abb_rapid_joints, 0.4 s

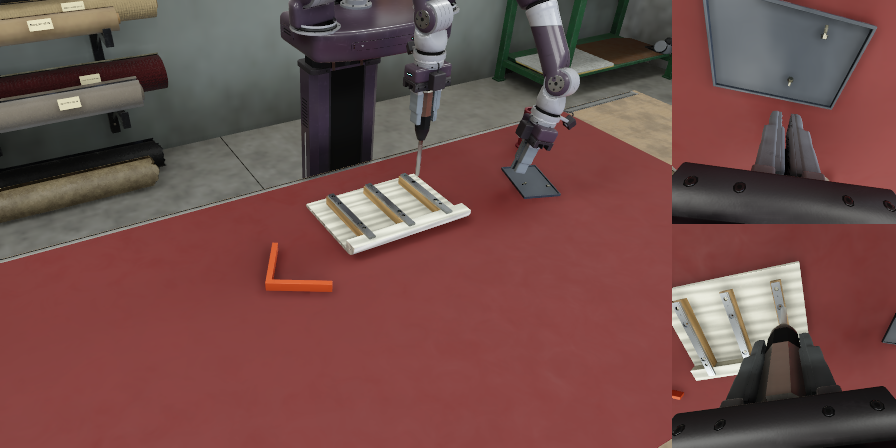R joints -14 33 8 112 0 26 14, 424 -96 970, 1 0 -100, 0 100 0, 33. L joints 2 54 43 48 21 43 -127, 511 152 818, -8 -25 -96, 95 -30 0, 8. Torso joints 771. Base. Camera 1409 -864 1543, -71 39 -58, 48 88 1
T_ROB_R: MoveAbsJ [-14.5,33.5,8.3,111.9,-0.4,25.6,14.4], vmax, fine, tool0;
T_ROB_R: g_MoveTo 33.3;
T_ROB_L: MoveAbsJ [2.3,53.6,43.3,47.5,21.4,42.8,-126.6], vmax, fine, tool0;
T_ROB_L: g_MoveTo 7.7;
Set_torso [771.0];
Set_base [0.0,0.0,0.0];

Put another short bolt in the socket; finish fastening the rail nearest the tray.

T_ROB_R: MoveAbsJ [-13.5,35.0,9.3,111.6,-0.5,23.5,13.5], vmax, fine, tool0;
T_ROB_R: g_MoveTo 0.0;
T_ROB_L: MoveAbsJ [2.3,53.6,43.3,47.6,21.3,42.8,-126.5], vmax, fine, tool0;
T_ROB_L: g_MoveTo 8.9;
